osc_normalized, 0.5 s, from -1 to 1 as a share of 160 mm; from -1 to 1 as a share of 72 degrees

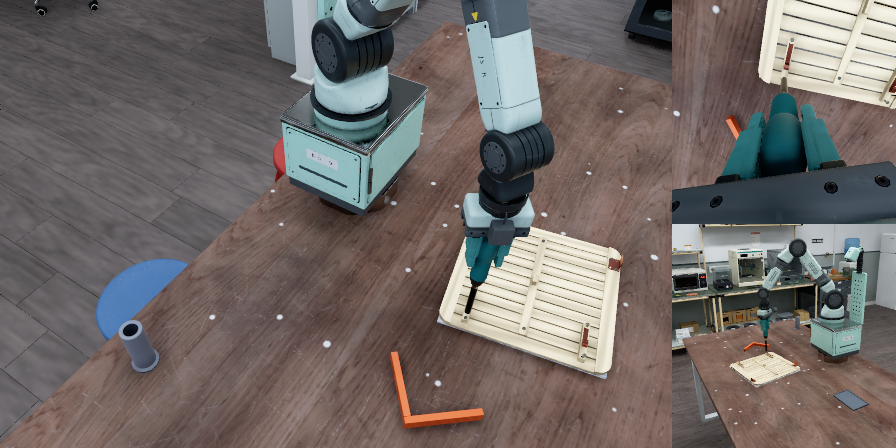R 373 -216 201, 0 0 -100, 84 54 0, 34. Camera 485 -837 903, -37 57 -73, 84 54 0

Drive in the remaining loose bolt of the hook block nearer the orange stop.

[-0.061, 0.360, 0.077, 0.000, 0.000, 0.000, 1.00]
